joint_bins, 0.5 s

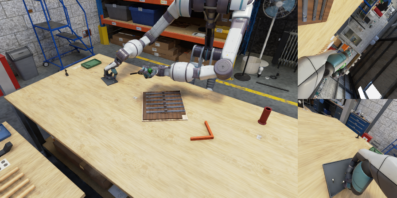R joints 4 42 10 103 7 -82 81, 504 -659 2, 7 1 -100, 23 -97 1, 0, tips 24 49 133, 28 66 136, 8 54 93. L joints 63 4 -94 87 -71 -82 -94, 628 -252 295, 44 -26 86, -90 -6 43, 0, tips 86 -117 98, 31 -58 102, 7 -52 93. Torso joints 521. Base. Camera 1591 313 844, -70 -39 -60, -47 88 -3

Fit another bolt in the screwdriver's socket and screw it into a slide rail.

128 128 128 128 128 128 128 0 128 127 127 128 126 127 128 128 123 128 128 128 128 128 128 128 0 128 128 128 128 128 128 128 128 128 128 128 128 128
